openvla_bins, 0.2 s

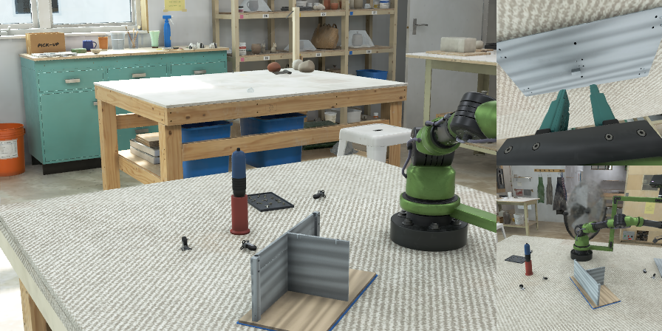R 650 205 1029, 16 99 -5, 90 -12 43, 36. Camera 540, -2 -97 -23

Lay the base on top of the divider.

128 134 129 128 128 128 96
